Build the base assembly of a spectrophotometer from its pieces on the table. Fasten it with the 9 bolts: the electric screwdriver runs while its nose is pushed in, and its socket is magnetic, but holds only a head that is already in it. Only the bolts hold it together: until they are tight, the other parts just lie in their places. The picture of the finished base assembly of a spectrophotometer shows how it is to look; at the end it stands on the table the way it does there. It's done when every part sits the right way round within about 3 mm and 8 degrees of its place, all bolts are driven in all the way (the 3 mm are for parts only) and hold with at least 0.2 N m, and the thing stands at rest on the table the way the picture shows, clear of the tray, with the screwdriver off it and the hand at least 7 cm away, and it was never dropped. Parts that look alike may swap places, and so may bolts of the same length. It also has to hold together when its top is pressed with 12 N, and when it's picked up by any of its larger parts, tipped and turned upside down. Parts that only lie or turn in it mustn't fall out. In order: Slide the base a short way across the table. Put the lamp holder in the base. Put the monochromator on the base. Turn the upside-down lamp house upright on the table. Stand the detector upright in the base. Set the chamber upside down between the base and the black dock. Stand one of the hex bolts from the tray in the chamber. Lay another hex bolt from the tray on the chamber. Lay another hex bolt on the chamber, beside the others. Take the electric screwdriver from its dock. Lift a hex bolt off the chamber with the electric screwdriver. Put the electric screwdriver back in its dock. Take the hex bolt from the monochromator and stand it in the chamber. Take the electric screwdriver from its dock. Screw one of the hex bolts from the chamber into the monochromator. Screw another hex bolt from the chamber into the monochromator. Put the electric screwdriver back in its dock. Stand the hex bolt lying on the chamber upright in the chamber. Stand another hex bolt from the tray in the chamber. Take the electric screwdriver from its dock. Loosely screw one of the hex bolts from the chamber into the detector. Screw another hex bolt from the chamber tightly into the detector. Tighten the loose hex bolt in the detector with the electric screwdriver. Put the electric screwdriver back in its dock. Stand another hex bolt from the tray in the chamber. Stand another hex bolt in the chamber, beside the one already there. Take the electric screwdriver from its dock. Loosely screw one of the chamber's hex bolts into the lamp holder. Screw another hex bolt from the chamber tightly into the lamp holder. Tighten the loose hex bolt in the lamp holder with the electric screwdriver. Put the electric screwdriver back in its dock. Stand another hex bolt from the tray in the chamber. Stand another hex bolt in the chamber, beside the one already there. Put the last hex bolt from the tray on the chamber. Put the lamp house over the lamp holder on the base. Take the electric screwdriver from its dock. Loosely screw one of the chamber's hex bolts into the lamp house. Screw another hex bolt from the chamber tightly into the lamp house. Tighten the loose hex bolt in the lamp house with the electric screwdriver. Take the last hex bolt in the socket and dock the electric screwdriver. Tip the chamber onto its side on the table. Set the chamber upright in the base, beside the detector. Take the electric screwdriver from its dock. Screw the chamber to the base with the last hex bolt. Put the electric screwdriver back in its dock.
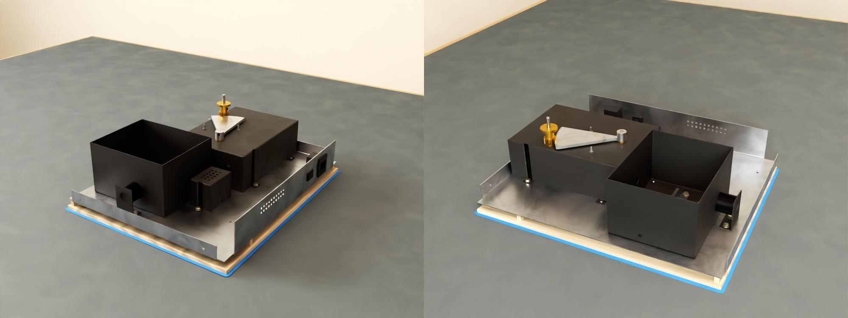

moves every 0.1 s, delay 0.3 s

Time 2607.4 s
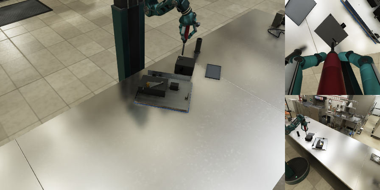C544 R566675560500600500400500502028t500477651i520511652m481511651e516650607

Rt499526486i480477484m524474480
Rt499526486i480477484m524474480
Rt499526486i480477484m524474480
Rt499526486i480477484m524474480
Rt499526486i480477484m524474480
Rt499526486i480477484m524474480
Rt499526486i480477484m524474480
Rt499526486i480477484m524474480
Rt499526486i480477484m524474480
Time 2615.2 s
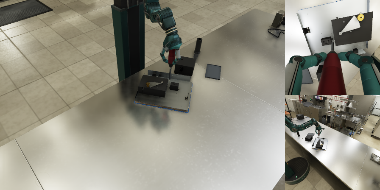C544 R539679503502600499443502582028t500477651i519511652m481511651e516642580

Rt499526486i480477485m524474480
Rt499526486i481477484m524474480
Rt499526486i480477484m524474480
Rt499526486i480477485m524474480
Rt499526486i480477485m524474480
Rt499526485i481477484m524474479
Rt499526485i480477484m524474479
Rt499526486i480477485m524474480
Rt499526486i481477484m524474480
Rt499526486i481477484m524474480
Rt499526486i481477485m524474480
Rt499526486i481477485m524474480
Rt499526486i481477485m524474480
Rt499526486i481477485m524474480
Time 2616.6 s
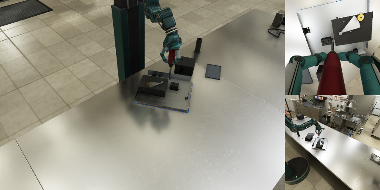C544 R539679503502600499443502582028t500477651i519511652m481511651e516642580

Rt499526486i481477485m524474480
Rt499526486i481477485m524474480
Rt499526486i481477485m524474480
Rt499526486i481477485m524474480
Rt499526486i481477485m524474480
Rt499526486i481477485m524474480
Rt499526486i481477485m524474480
Rt499526486i481477485m524474480
Rt499526486i481477485m524474480
Rt499526486i481477485m524474480
Rt499526486i481477485m524474480
Rt499526486i481477485m524474480
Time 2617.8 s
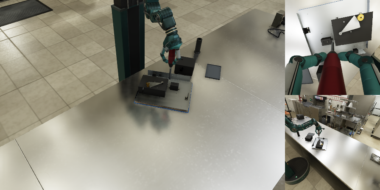C544 R539679503502600499443502582028t500477651i519511652m481511651e516642580

Rt499526486i481477485m524474480
Rt499526486i481477485m524474480
Rt499526486i481477485m524474480
Rt499526486i481477485m524474480
Rt499526486i481477485m524474480
Rt499526486i481477485m524474480
Rt499526486i481477485m524474480
Rt499526486i481477485m524474480
Rt499526486i481477485m524474480
Rt499526486i481477485m524474480
Rt499526486i481477485m524474480
Rt499526486i481477485m524474480
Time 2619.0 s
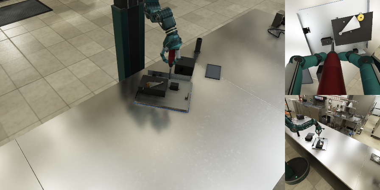C544 R539679503502600499443502582028t500477651i519511652m481511651e516642580

Rt499526486i481477485m524474480
Rt499526486i481477485m524474480
Rt499526486i481477485m524474480
Rt499526486i481477485m524474480
Rt499526486i481477485m524474480
Rt499526486i481477485m524474480
Rt499526486i481477485m524474480
Rt499526486i481477485m524474480
Rt499526485i481477484m524474480
Rt499526485i481477484m524474480
Rt499526486i481477485m524474480
Rt499526486i481477485m524474480
Rt499526486i481477485m524474480
Rt499526486i481477485m524474480
Rt499526486i481477485m524474480
Rt499526486i481477485m524474480
Rt499526486i481477485m524474480
Rt499526486i481477485m524474480
Rt499526486i481477485m524474480
Rt499526486i481477485m524474480
Rt499526486i481477485m524474480
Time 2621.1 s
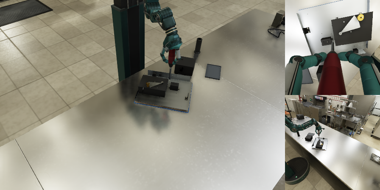C544 R539679503502600499443502582028t500477651i519511652m481511651e516642580

Rt499526486i481477485m524474480
Rt499526486i481477485m524474480
Rt499526486i481477485m524474480
Rt499526486i481477485m524474480
Rt499526486i481477485m524474480
Rt499526486i481477485m524474480
Rt499526486i481477485m524474480
Ri481477485m524474480
Ri481477485m524474480
Ri481477485m524474480
Ri481477485m524474480
Ri481477485m524474480
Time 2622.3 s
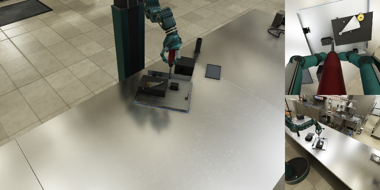C544 R539679503502600499443502582028t500477651i519511652m481511651e516642580

Ri481477485m524474480
Ri481477485m524474480
Ri481477485m524474480
Ri481477485m524474480
Ri481477485m524474480
Ri481477485m524474480
Ri481477485m524474480
Ri481477485m524474480
Ri481477485m524474480
Ri481477485m524474480
Rt499526486i481477485m524474480
Rt499526486i481477485m524474480
Rt499526486i481477485m524474480
Rt499526486i481477485m524474480
Rt499526486i481477485m524474480
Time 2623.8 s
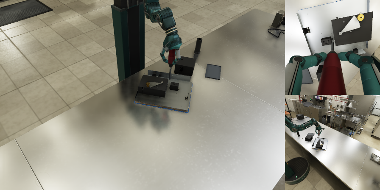C544 R539679503502600499443502582028t500477651i519511652m481511651e516642580

Rt499526486i481477485m524474480
Rt499526486i481477485m524474480
Rt499526486i481477485m524474480
Rt499526486i481477485m524474480
Rt499526486i481477485m524474480
Rt499526486i481477485m524474480
Rt499526486i481477485m524474480
Rt499526486i481477485m524474480
Rt499526485i481477484m524474480
Rt499526485i481477484m524474480
Rt499526486i481477485m524474480
Rt499526486i481477485m524474480
Rt499526486i481477485m524474480
Rt499526486i481477485m524474480
Rt499526486i481477485m524474480
Rt499526485i481477485m524474480
Rt499526485i481477485m524474480
Rt499526486i481477485m524474480
Rt499526486i481477485m524474480
Rt499526486i481477485m524474480
Rt499526486i481477485m524474480
Rt499526485i481477485m524474480
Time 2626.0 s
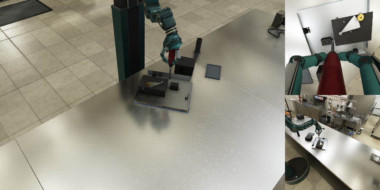C544 R539679503502600499443502582028t500477651i519511652m481511651e516642580

Rt499526485i481477485m524474480
Rt499526486i481477485m524474480
Rt499526486i481477485m524474480
Rt499526486i481477485m524474480
Rt499526485i481477485m524474480
Rt499526485i481477485m524474480
R500501500t499526486i481477485m524474480
R500507500t499526486i481477485m524474480
R499513499t499526486i481477485m524474480
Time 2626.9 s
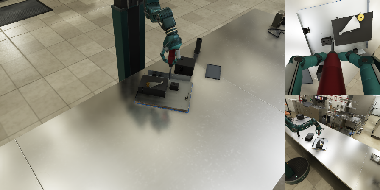C544 R539679503502600499443502582028t500477651i519511652m481511651e516642580

R499517499t499526486i481477485m524474480
R500519500t499526485i481477485m524474480
R500519501t499526485i481477485m524474480
R500515501t499526486i481477485m524474480
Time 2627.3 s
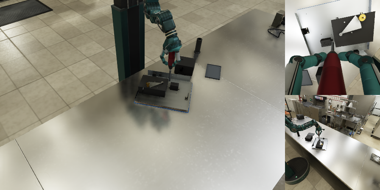C544 R539684503502600499443502582028t500477651i519511652m481511651e515643581

R500509500t499526486i481477485m524474480
R501505500t499526486i481477485m524474480
R501503500t499526485i481477485m524474480
Rt499526485i481477485m524474480
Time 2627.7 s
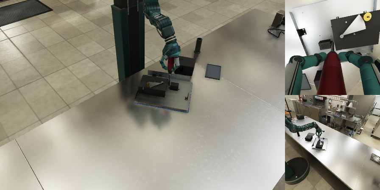C544 R539691503502600499443502582028t500477651i519511652m481511651e515643582

R500500500t499526485i481477485m524474480
Rt499526486i481477485m524474480
Rt499526486i481477485m524474480
Rt499526486i481477485m524474480
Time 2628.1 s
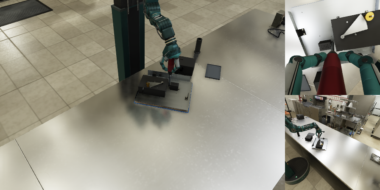C544 R539693503502600499443502582028t500477651i519511652m481511651e515643582

Rt499526486i481477485m524474480
Rt499526485i481477485m524474480
Rt499526485i481477485m524474480
Rt499526486i481477485m524474480
Rt499526486i481477485m524474480
Rt499526486i481477485m524474480
Rt499526486i481477485m524474480
Rt499526485i481477485m524474480
Rt499526485i481477485m524474480
Rt499526486i481477485m524474480
Rt499526486i481477485m524474480
Rt499526486i481477485m524474480
Rt499526485i481477485m524474480
Rt499526485i481477485m524474480
R501500500t499526486i481477485m524474480
R501501500t499526486i481477485m524474480
R500502500t499526486i481477485m524474480
Rt499526485i481477485m524474480
R499500501t499526486i481477485m524474480
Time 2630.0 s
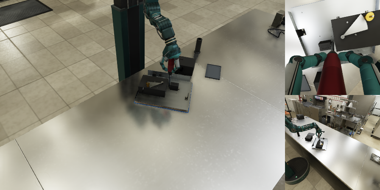C544 R540693503502600499443502582028t500477651i519511652m481511651e515643582

Rt499526486i481477485m524474480
R500500501t499526486i481477485m524474480
Rt499526486i481477485m524474480
Rt499526486i481477485m524474480
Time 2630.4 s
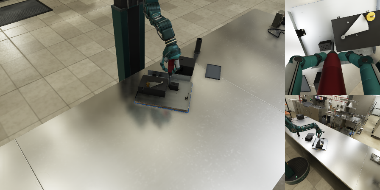C544 R539694503502600499443502582028t500477651i519511651m481511651e515643582

Rt499526486i481477485m524474480
Rt499526486i481477485m524474480
Rt499526486i481477485m524474480
Rt499526486i481477485m524474480
Rt499526486i481477485m524474480
Rt499526486i481477485m524474480
Rt499526486i481477485m524474480
Rt499526486i481477485m524474480
Rt499526486i481477485m524474480
Rt499526486i481477485m524474480
Rt499526486i481477485m524474480
Rt499526486i481477485m524474480
Rt499526486i481477485m524474480
Rt499526486i481477485m524474480
Rt499526486i481477485m524474480
Rt499526486i481477485m524474480
Rt499526486i481477485m524474480
Rt499526486i481477485m524474480
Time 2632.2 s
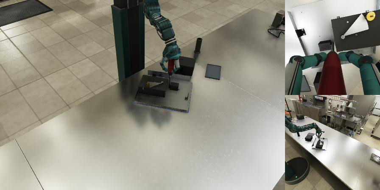C544 R539694503502600499443502582028t500477651i519511651m481511651e515643583

Rt499526486i481477485m524474480
Rt499526486i481477485m524474480
Rt499526486i481477485m524474480
Rt499526486i481477485m524474480
Rt499526486i481477485m524474480
Rt499526486i481477485m524474480
Rt499526486i481477485m524474480
Rt499526486i481477485m524474480
Rt499526486i481477485m524474480
Rt499526486i481477485m524474480
Rt499526486i481477485m524474480
Rt499526486i481477485m524474480
Rt499526486i481477485m524474480
Rt499526486i481477485m524474480
Rt499526486i481477485m524474480
Rt499526486i481477485m524474480
Rt499526486i481477485m524474480
Rt499526486i481477485m524474480
Rt499526486i481477485m524474480
Rt499526486i481477485m524474480
Rt499526486i481477485m524474480
Rt499526486i481477485m524474480
Rt499526486i481477485m524474480
Rt499526486i481477485m524474480
Rt499526486i481477485m524474480
Rt499526486i481477485m524474480
Rt499526486i481477485m524474480
Rt499526486i481477485m524474480
Rt499526486i481477485m524474480
Rt499526486i481477485m524474480
Rt499526486i481477485m524474480
Rt499526486i481477485m524474480
Rt499526486i481477485m524474480
Rt499526485i481477485m524474480
Rt499526486i481477485m524474480
R500498500t499526486i481477485m524474480
R500497501t499526486i481477485m524474480
R501497501499500499500t499527485i481477485m525474480
Rt499527485i481477485m525474480
R501498501500500500500t499526486i481477485m525474480
Rt499526486i481477485m525474480
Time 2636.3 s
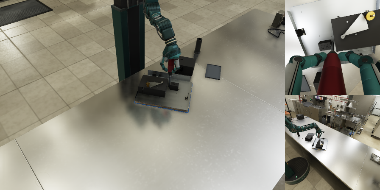C544 R539693503502600499443502582028t500477651i520511652m481511651e515644583

R500499500t499526485i481477485m525474480
Rt499527485i481477485m525474480
Rt499527485i481477485m525474480
Rt499526486i481477485m525474480
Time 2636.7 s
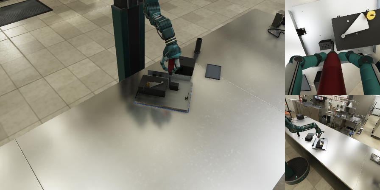C544 R540693503502600499443502582028t500477651i520511652m481511651e515643583

Rt499526486i481477485m525474480
Rt499526486i481477485m525474480
R500500500t499527485i481477485m525474480
R500501499t499527485i481477485m525474480
R500501499t499526485i481477485m525474480
R500500499t499526486i481477485m525474480
R500500500t499526486i481477485m525474480
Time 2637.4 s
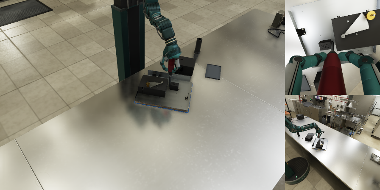C544 R540694503502600499443502582028t500477651i520511652m481511651e515643583

R500499501t499527485i481477485m525474480
Rt499527485i481477485m525474480
Rt499526485i481477485m525474480
Rt499526486i481477485m525474480
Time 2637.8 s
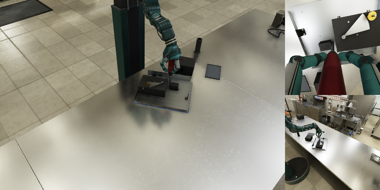C544 R540694503502600499443502582028t500477651i520511652m481511651e515643583

Rt499526486i481477485m525474480
Rt499526485i481477485m525474480
Rt499527485i481477485m525474480
Rt499527485i481477485m525474480
Rt499526486i481477485m525474480
Rt499526486i481477485m525474480
Rt499526486i481477485m525474480
Rt499527485i481477485m525474480
Rt499527485i481477485m525474480
Rt499526485i481477485m525474479
Rt499526486i481477485m525474480
